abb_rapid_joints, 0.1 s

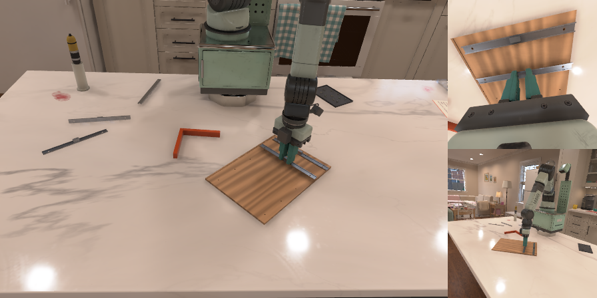R joints -33 57 -15 107 39 22 35, 419 139 33, -1 1 -100, 73 68 0, 17. Camera 1155 -93 649, -78 5 -62, 3 100 4
MoveAbsJ [-33.2,56.9,-14.8,107.3,38.7,21.6,35.3], vmax, fine, tool0;
g_MoveTo 16.7;

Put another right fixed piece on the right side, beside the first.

MoveAbsJ [-32.7,57.5,-14.3,107.1,38.9,21.0,34.9], vmax, fine, tool0;
g_MoveTo 10.1;
